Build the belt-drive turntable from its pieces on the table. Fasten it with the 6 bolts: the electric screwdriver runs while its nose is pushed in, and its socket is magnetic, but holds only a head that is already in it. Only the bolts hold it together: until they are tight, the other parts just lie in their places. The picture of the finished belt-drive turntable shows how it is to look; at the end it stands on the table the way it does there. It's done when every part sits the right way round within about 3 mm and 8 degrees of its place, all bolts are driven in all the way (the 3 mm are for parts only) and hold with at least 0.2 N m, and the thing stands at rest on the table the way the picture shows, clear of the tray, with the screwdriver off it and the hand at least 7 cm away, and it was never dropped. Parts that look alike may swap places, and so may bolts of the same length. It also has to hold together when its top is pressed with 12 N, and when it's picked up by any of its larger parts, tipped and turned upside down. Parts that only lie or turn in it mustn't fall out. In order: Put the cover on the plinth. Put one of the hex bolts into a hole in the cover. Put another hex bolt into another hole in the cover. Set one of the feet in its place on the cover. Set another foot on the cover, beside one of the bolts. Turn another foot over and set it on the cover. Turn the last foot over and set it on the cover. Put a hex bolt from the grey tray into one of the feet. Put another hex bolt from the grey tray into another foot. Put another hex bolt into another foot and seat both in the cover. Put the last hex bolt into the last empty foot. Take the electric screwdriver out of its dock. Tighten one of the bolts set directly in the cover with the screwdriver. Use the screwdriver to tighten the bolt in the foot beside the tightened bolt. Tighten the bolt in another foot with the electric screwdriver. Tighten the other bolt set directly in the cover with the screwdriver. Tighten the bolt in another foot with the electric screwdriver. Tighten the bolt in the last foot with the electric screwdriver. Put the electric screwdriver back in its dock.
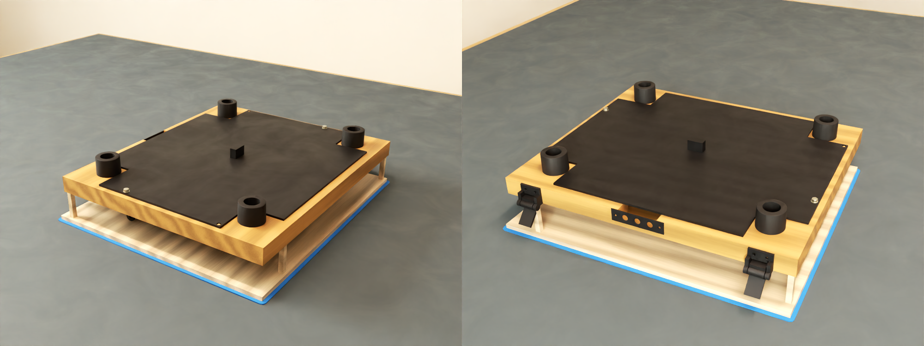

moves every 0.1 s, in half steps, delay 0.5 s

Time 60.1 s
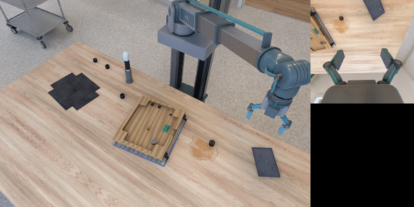C549 R587666372500600502581501441096e581616396

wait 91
R500500500500500500460
R493502505500500500460
R484506510500500500460
R468510522
R452516532500502500460
R431524546500502500466
R413532554
R398536560
R394536561500502500500
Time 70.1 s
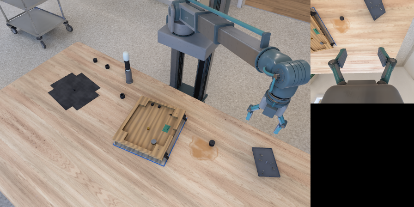C549 R585667373500600502581501441076e580617397

R393538563
R396540567
R393540568
R391538569501502502500
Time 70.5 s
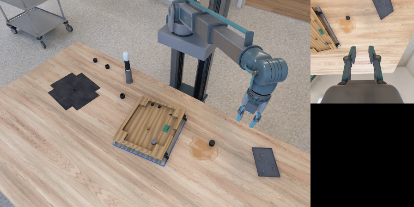C549 R573671381500600502580501441034e570620404

R389536571
R390536573500502500500
R388536572500502500500
R382536567
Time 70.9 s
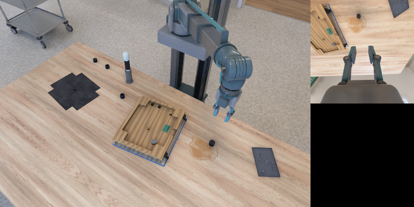C549 R554678392501600502580500440034e554626416

R381538566501502502500
R383538565501504502500
R387540565
R391540564
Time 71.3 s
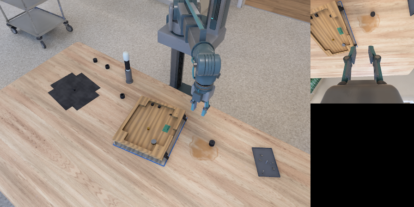C549 R535684404501600502579500439034e537633428

R394540565500502500500
R392538566
R390538567
R389538565501502502500
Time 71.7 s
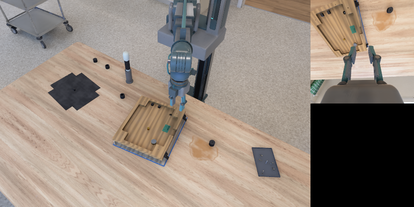C549 R514691416501600502578501438034e520639440

R389540563
R387542559501502502500
R388542561
R389542565500502500500
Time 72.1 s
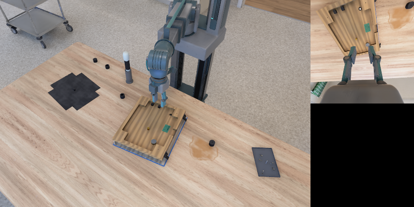C549 R496698427501600501578500437034e503645451

R392540566
R394542565501502502500
R393542563501502502500
R391540564501502502500
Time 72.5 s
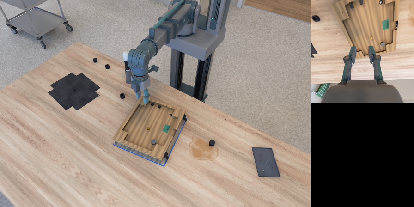C549 R476705438501600502577500436034e487651461

R387540565
R388540567501502502500
R388540567
R389542569500504500500
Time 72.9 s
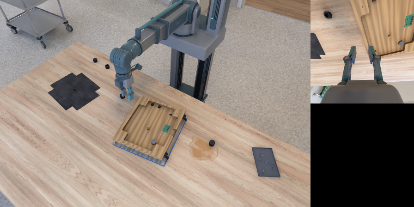C549 R457712449501600502576500435034e471657471

R388540572
R386538572
R388536574501502502500
R390534573
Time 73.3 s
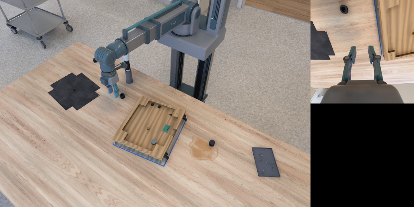C549 R438719461501600501576500435034e455663480

R391536570
R391538569503502501500
R389540565
R387538564
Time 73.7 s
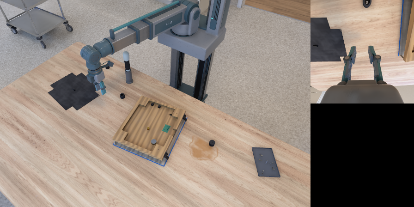C549 R418726473502600501575499433034e438669490

R389538563500502500500
R394534561
R407530554
R421528547501502502500
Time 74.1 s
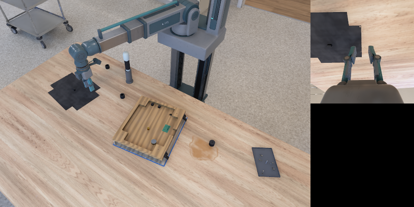C549 R399733485501600502574500433034e421675500

R442522533
R462516520
R478508510
R485506505
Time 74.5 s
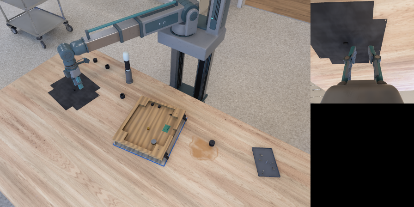C549 R380739496502600501573500432034e403680509

R487504505
R487504507
R489504506
hold
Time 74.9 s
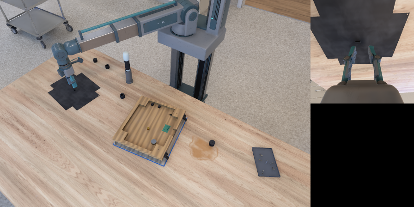C549 R370743502501600502573500431034e393684514

hold
hold
hold
hold
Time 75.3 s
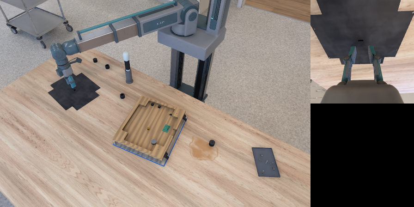C549 R368744503501600502573500431034e390685515

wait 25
R501510502
R504528505
R504542505500502500500
R502550506
R501546504
R501538504
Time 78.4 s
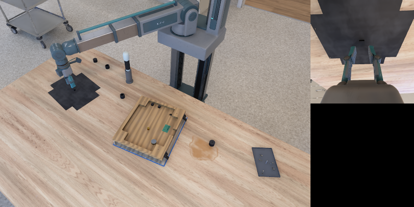C549 R367744503501600502573500431034e390685515

R501528502
hold
hold
hold
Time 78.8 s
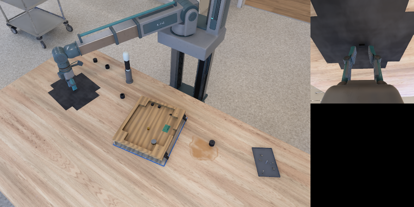C549 R368751504501600502572500431034e390690516

hold
hold
hold
hold
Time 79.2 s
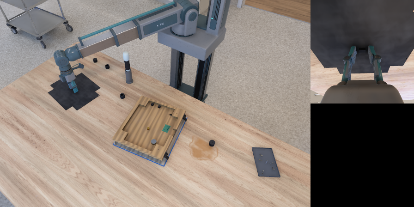C549 R368756504501600502572500431034e390695516

hold
hold
hold
hold
hold
hold
hold
R500500500500500500466
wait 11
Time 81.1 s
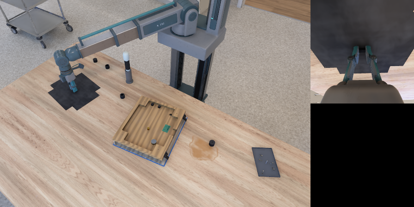C549 R368756504501600502572500431017e390695516

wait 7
R503490501
R503470501
R508446497500494500500
R513426493500482500500
R526416484500472500500
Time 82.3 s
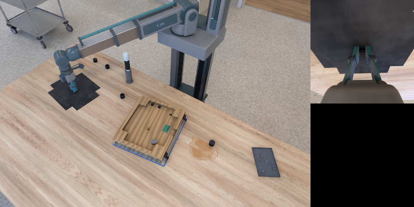C549 R368756504501600502572500431017e390695516

R542412475500468500500
R561418462500464500500
R575430454500458500500
R584446449500454500500
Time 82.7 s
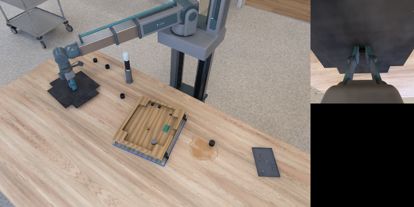C549 R369750504501600502573500432017e391691516

R589460445499454498500
R589472441499456498500
R593480439499462498500
R597490438500464500500
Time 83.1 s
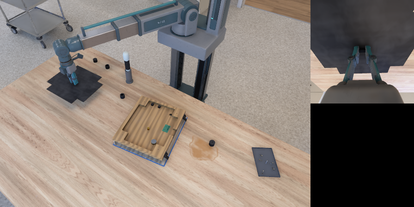C549 R377735499500600502585501448017e397679513

R599496439500466500500
R600500441500466500500
R600498441500464500500
R599496439499462498500
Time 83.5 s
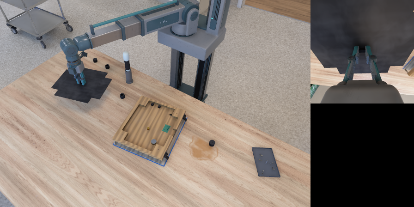C549 R392728489500600502596500473017e411672505

R599498437499460498500
R596500436499460498500
R596500436500460500500
R595498439500462500500
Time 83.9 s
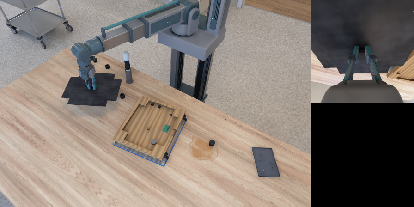C549 R409727479500600502600501494017e426671497

R595498439500462500500
R593498439499462498500
R596500441499460498500
R598502442499462498500
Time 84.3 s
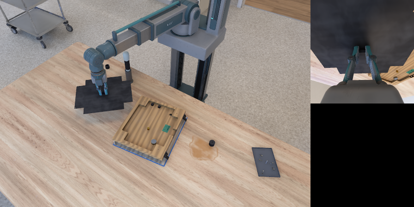C549 R427727468500600502598500518017e441671488

R600504441499466498500
R600506441497470499500
R598506442498468501500
R597508444500466500500
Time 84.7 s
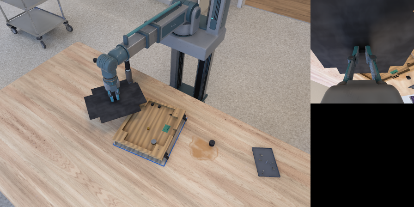C549 R443727458499600502592500540017e456671479

R597508444500462500500
R594512443499458498500
R589516445499456498500
R578524451499456498500
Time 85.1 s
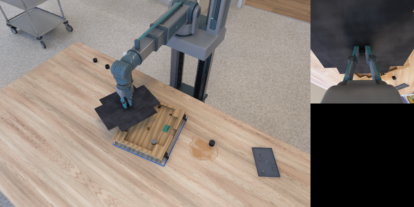C549 R461728448499600501581500558017e470671471

R566532458500462500500
R549536470500470500500
R531536480500476500500
R516528492499484498500
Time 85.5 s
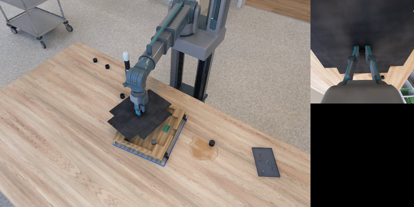C549 R477729438498600501565500576017e484672462

R508516497
hold
hold
hold
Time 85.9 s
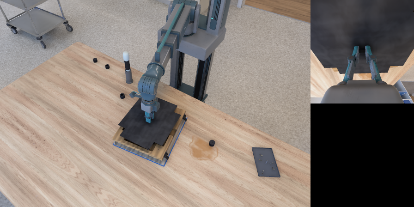C549 R488735431498600501547500588017e494677455

hold
hold
hold
hold
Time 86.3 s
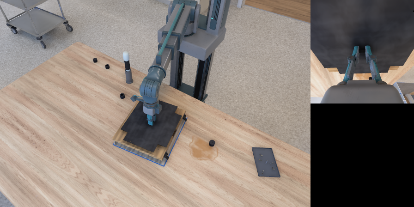C549 R490738431499600501543500590017e496680454

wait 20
R498500501
R494500500
R491502499
R489506500
R494508500
R496510499
R500510500
R500508500
R500506500
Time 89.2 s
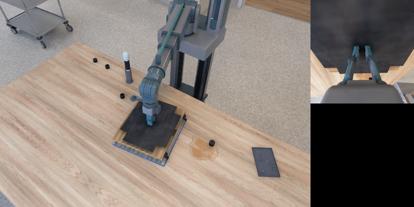C549 R489738431499600501543500590017e495680454

R500504500
R500504500
R500506500
R500500500
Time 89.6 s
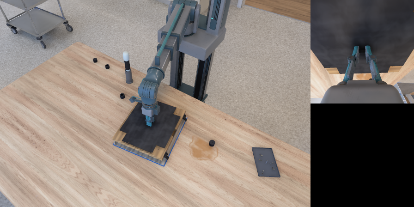C549 R488740431499600501543500590017e494681454

hold
hold
hold
hold
hold
hold
hold
hold
hold
hold
hold
hold
hold
hold
hold
hold
hold
R500502500
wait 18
R501502502
hold
hold
R502500499
hold
hold
